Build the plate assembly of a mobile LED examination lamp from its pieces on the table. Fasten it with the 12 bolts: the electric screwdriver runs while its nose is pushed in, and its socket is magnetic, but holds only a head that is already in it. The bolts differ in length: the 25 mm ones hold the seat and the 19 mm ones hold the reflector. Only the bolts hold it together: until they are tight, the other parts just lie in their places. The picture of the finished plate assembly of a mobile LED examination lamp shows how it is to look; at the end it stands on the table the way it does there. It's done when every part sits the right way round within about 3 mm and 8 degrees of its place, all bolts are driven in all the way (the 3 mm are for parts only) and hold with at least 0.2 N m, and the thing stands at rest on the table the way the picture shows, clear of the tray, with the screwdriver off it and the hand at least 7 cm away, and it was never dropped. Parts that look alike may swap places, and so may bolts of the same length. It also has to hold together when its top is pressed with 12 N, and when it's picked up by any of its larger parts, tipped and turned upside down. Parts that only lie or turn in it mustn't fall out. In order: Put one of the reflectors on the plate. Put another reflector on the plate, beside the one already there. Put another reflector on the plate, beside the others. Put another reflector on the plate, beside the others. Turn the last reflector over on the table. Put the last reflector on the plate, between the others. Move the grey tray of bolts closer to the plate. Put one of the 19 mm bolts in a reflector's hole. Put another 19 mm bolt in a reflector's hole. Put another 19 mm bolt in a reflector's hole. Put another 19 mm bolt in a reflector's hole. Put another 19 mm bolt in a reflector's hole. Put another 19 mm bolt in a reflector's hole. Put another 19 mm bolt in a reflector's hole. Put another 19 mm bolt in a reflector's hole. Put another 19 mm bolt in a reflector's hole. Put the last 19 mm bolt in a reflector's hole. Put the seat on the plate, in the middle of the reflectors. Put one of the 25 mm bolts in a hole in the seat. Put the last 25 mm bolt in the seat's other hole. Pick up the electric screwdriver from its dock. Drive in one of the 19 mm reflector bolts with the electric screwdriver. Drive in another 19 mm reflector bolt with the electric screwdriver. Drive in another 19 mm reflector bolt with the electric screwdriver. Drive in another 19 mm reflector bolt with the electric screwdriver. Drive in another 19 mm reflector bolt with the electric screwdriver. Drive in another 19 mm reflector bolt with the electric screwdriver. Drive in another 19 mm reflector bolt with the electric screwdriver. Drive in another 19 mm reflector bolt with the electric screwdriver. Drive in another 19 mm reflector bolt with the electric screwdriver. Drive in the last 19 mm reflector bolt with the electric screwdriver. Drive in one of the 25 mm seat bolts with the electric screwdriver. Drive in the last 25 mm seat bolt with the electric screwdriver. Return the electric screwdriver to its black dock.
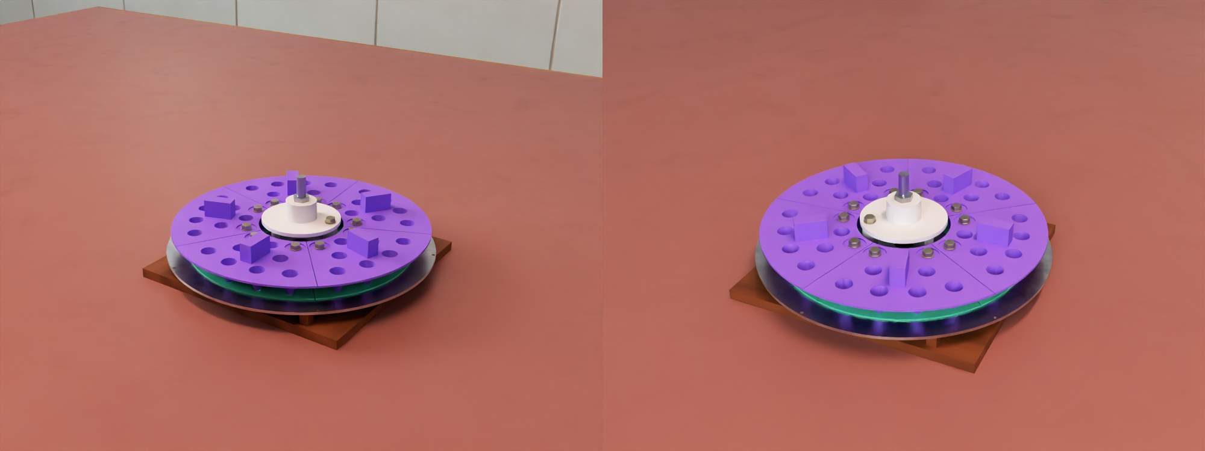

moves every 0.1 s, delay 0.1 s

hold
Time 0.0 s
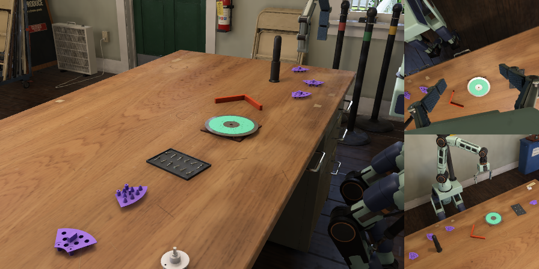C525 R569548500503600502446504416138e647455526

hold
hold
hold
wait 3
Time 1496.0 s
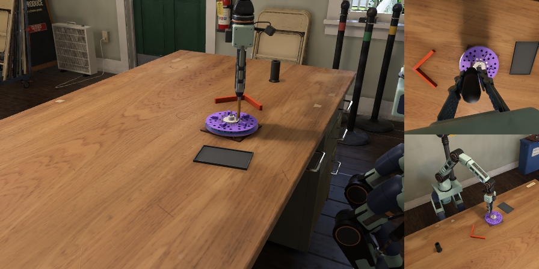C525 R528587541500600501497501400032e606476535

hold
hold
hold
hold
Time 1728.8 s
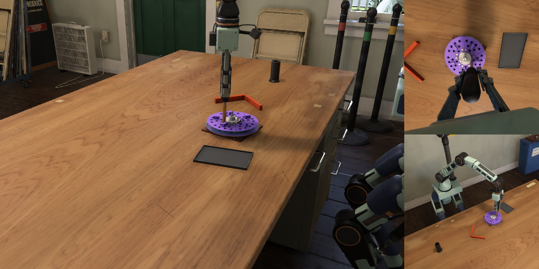C525 R516587529500600501497501400032e598484531

hold
hold
hold
hold
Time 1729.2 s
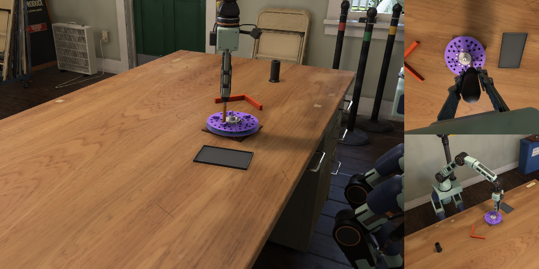C525 R516587529499600501497501400032e598484531

hold
hold
hold
hold
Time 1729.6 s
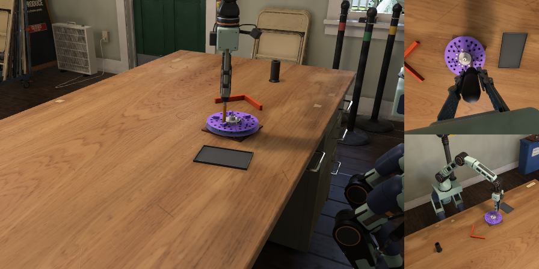C525 R516587529499600501497501400032e598484531

hold
hold
hold
hold
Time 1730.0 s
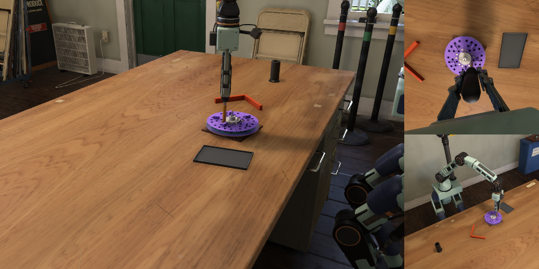C525 R516587529499600501497501400032e598484531

hold
hold
hold
hold
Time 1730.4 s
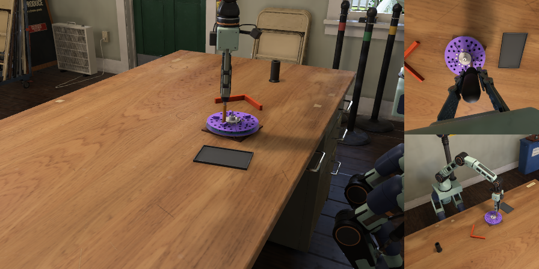C525 R516587529499600501497501400032e598484531

hold
hold
hold
hold
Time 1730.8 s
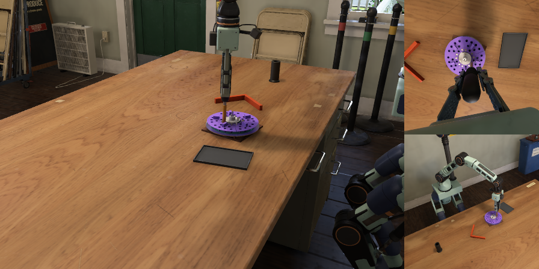C525 R516587529499600501497501400032e598484531

hold
hold
hold
hold
hold
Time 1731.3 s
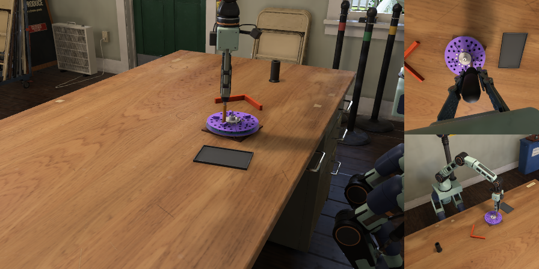C525 R516587529499600501497501400032e598484531

hold
hold
hold
hold
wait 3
